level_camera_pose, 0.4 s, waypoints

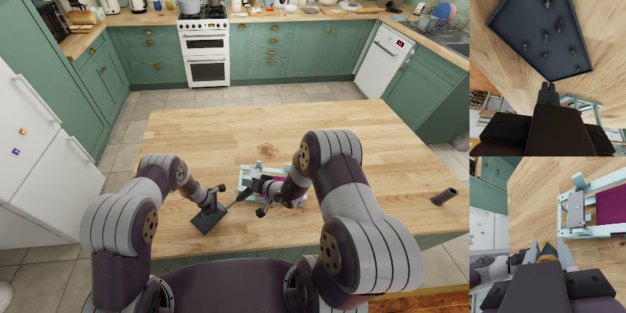R 59 688 437, -49 64 59, 83 56 7, 35. L -59 841 399, 49 87 4, -9 0 100, 2. Base. Camera 884, 0 76 65, 100 0 0
R515672359451564559583556507035 L485710350549587504491500600002 B500500500

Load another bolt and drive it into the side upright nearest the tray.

R514673359451564559582556507026 L485710350548587504491500600000
